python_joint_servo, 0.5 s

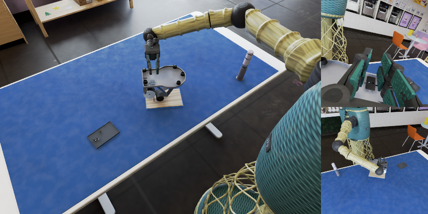R joints 82 54 79 72 -14 -95 -110, 733 -318 262, -46 87 -20, 88 47 0, 22. Torso joints 734. Base. Camera 395 410 981, 23 -57 -79, -92 -38 0
arm.servo_j([1.423, 0.949, 1.371, 1.263, -0.237, -1.663, -1.928])
arm.gripper.move(0.022)
torso.move(0.734)
base.move(0.000, 0.000, 0.000)

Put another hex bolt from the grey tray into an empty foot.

arm.servo_j([1.563, 0.697, 1.290, 1.181, -0.530, -1.730, -1.995])
torso.move(0.719)
